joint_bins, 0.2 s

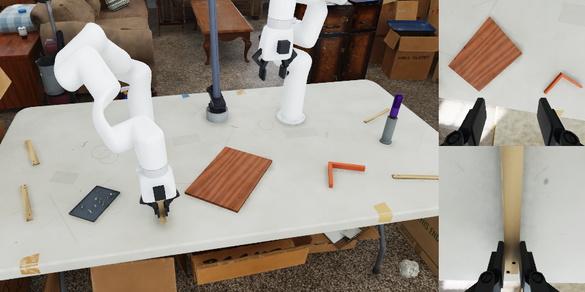R joints 135 -46 -122 108 -46 54 -151, 604 -284 51, 0 3 -100, -8 100 3, 17. L joints 63 -23 -24 114 -7 85 -130, 373 117 368, 0 -5 -100, -15 99 -5, 63. Camera 1471 -265 861, -81 15 -56, 18 98 0

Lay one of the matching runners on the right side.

115 136 138 136 147 124 157 1 120 124 130 139 140 113 164 116
